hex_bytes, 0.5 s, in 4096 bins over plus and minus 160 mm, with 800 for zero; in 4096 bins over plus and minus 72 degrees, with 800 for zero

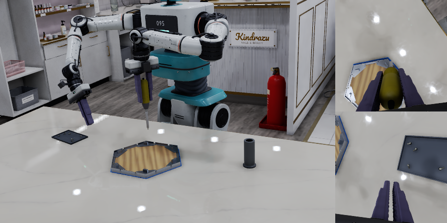R -406 662 1785, 31 85 -43, -70 51 50, 8. L -130 517 1629, 0 100 0, 87 0 50, 34. Base. Camera 721, -2 34 94, 100 7 0

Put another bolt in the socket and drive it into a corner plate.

A2385287064C7F5AC6EE23B29338827FF801732D01800800800
